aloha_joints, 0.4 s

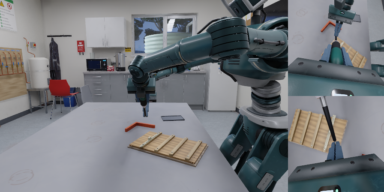R joints 72 28 -88 79 -82 57 -47, 518 -32 126, 0 52 -86, 100 1 1, 2. L joints 92 43 -105 86 -45 51 -67, 519 95 235, 0 -71 -70, -100 0 1, 30. Torso joints 430. Base. Camera 451 899 404, 8 -98 -19, -100 -8 -1
[1.608, 0.747, -1.827, 1.499, -0.785, 0.890, -1.172, 0.27, 1.257, 0.496, -1.538, 1.376, -1.428, 1.002, -0.826, 0.01, 0.430, 0.000, 0.000, 0.000]

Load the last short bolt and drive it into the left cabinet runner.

[1.593, 0.729, -1.828, 1.495, -0.788, 0.872, -1.171, 0.00, 1.190, 0.532, -1.474, 1.375, -1.349, 0.947, -0.930, 0.00, 0.430, 0.000, 0.000, 0.000]
